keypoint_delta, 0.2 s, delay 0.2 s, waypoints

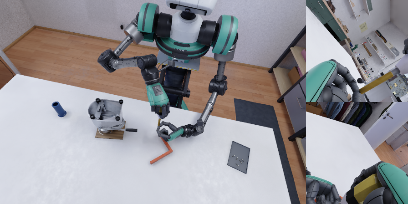R 67 596 398, 4 99 -13, 43 -13 -89, 26, tips 16 24 124, 23 65 125, 6 64 125, -10 43 56, -22 42 51. L 60 725 401, -87 -19 45, 46 3 89, 0, tips 18 -41 106, 19 -53 107, 7 -45 63, -11 -43 56, -22 -42 51. Base. Camera 851, 4 80 60, 100 -5 0

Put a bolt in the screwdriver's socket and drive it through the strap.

R500497500507497487494501514t502528491i499484494m500488495r500500500l500500500 L500499500501502501501502501t500495498i501505497m500501501r501500500l500500501 B500500500
